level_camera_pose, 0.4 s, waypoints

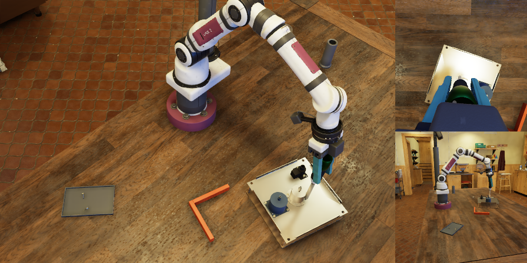R 336 917 568, 15 97 -18, -76 0 -65, 34. Camera 1880, 1 79 61, 100 -2 0
R584729392515597482424500435034

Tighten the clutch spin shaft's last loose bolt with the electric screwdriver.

R584728392515597482424500435024
